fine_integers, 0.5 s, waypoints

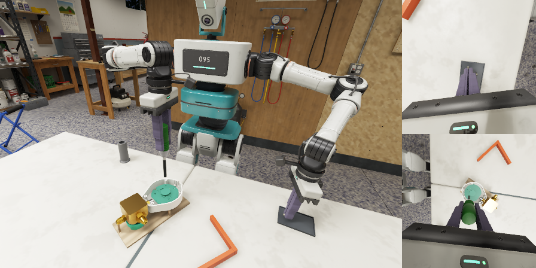R 496 1 243, -1 0 -100, 100 2 -1, 33. L 413 422 31, 0 -6 -100, -98 -20 1, 2. Base. Camera 933 280 540, -84 -30 -45, -36 93 4
49552,93,24292,-21948,-22371,56,3343,41252,42209,3050,23951,-19650,566,168,0,0,0

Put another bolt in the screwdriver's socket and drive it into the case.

45413,8147,24092,-21924,-22373,-42,0,42366,30861,5050,19835,-17484,5408,0,-5,-2,-1
